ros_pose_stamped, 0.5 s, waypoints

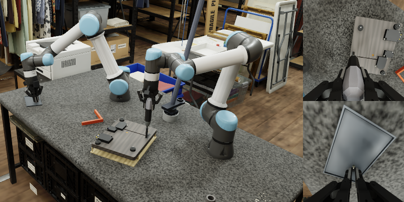R 555 -686 30, -1 26 -97, -100 -8 -1, 8. L 353 122 257, 1 2 -100, 50 -87 -1, 32. Camera 1482 1122 1032, -67 -59 -44, -69 72 9
right_pose: {position: {x: 0.5550, y: -0.6859, z: 0.0302}, orientation: {x: -0.728, y: 0.672, z: 0.094, w: 0.093}}
right_gripper: {position: 0.0077}
left_pose: {position: {x: 0.3532, y: 0.1217, z: 0.2572}, orientation: {x: -0.966, y: -0.258, z: -0.008, w: 0.008}}
left_gripper: {position: 0.0322}

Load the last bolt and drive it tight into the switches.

right_pose: {position: {x: 0.5551, y: -0.6863, z: 0.0300}, orientation: {x: -0.727, y: 0.673, z: 0.095, w: 0.094}}
right_gripper: {position: 0.0090}
left_pose: {position: {x: 0.3535, y: 0.1215, z: 0.2593}, orientation: {x: -0.966, y: -0.258, z: -0.009, w: 0.009}}
left_gripper: {position: 0.0224}
